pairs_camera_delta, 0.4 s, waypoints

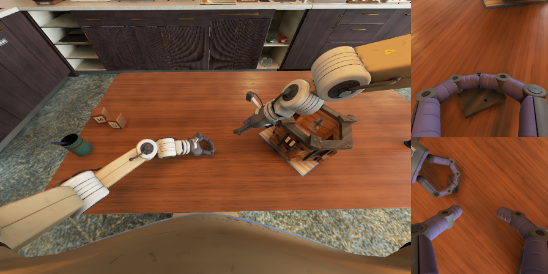R 140 -41 534, -35 21 91, 71 -58 40, 48, tips 0 -33 146, 0 32 146. L 38 39 666, 80 -2 61, 41 75 -52, 0, tips 0 6 130, 0 -6 130. Base. Head 0 55. Camera 597, 0 -57 -82

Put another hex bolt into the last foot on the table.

R: position x=+0 y=+0 z=+0 rotation rx=+0.0 ry=+0.1 rz=+0.0 grip=+1 thumb thumb_x=+0 thumb_y=+0 thumb_z=+0 index index_x=+0 index_y=+1 index_z=+0 | L: position x=-1 y=+1 z=+1 rotation rx=+4.0 ry=+7.3 rz=-4.9 thumb thumb_x=+0 thumb_y=-4 thumb_z=-3 index index_x=+0 index_y=+7 index_z=-4 | base forward=+0 left=+0 turn_left=+0.0 | head pan=+0.1 tilt=+0.0
